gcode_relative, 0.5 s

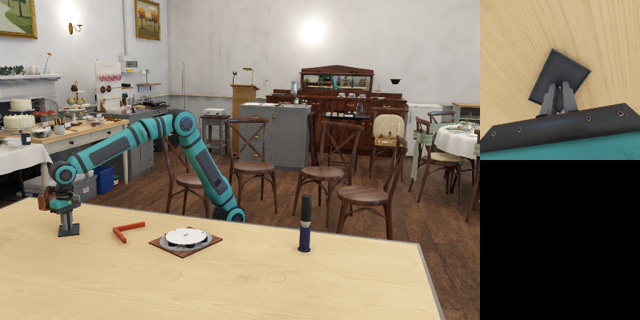R 443 -721 20, 0 1 -100, 79 -62 0, 12. Base. Camera 2099 -322 671, -96 17 -23, 18 98 2

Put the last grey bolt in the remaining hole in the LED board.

G91 G1 X1.4 Y2.0 Z18.4 A-10.1 B7.9 C-0.8 S12.4
